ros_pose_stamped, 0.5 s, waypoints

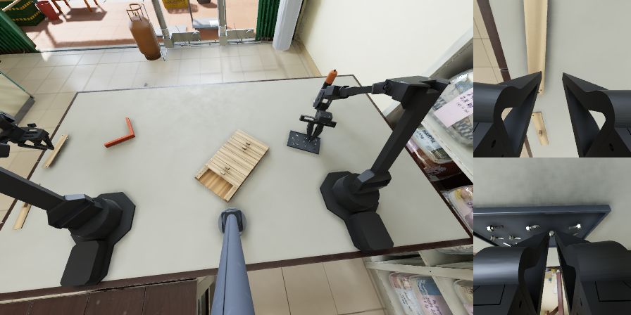R 335 -400 17, -55 22 -80, -37 -93 0, 6. L 365 752 67, -1 1 -100, -6 -100 -1, 27. Head -6 60. Camera -94 -7 652, 50 -5 -87, -10 -100 0
right_pose: {position: {x: 0.3351, y: -0.3999, z: 0.0168}, orientation: {x: -0.933, y: 0.179, z: 0.308, w: 0.060}}
right_gripper: {position: 0.0061}
left_pose: {position: {x: 0.3653, y: 0.7516, z: 0.0670}, orientation: {x: -0.999, y: 0.032, z: 0.003, w: 0.004}}
left_gripper: {position: 0.0267}
head: {pan: -0.099, tilt: 1.047}

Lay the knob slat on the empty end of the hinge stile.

right_pose: {position: {x: 0.3352, y: -0.3999, z: 0.0168}, orientation: {x: -0.932, y: 0.179, z: 0.308, w: 0.059}}
right_gripper: {position: 0.0017}
left_pose: {position: {x: 0.3729, y: 0.7897, z: 0.0668}, orientation: {x: -0.999, y: 0.036, z: 0.001, w: 0.003}}
